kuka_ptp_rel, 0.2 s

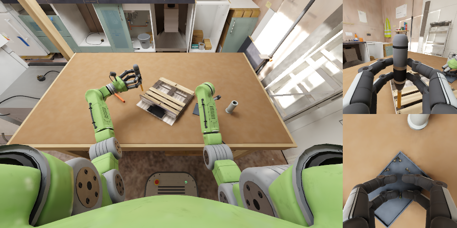R joints -4 -5 51 63 26 -128 -158, 542 -246 768, 13 -31 -94, -93 -38 0, 8, tips 18 -12 130, 18 12 131, -18 12 130, -18 -11 130. L joints 25 3 48 49 113 -89 36, 669 202 967, 64 -76 0, -76 -64 -1, 23, tips 18 20 145, 18 -19 145, -18 -19 146, -18 20 146. Torso joints 613. Base. Head 0 58. Camera 103 1 1446, 53 0 -85, 0 -100 0

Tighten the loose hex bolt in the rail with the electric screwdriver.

R: PTP_REL {A1 0.00, A2 0.04, A3 -0.01, A4 -0.05, A5 -0.01, A6 0.01, A7 -0.01}
R: GRIP(9.3)
R: SET_ring({ring_x 0.0, ring_y -1.2, ring_z 1.1})
L: GRIP(8.1)
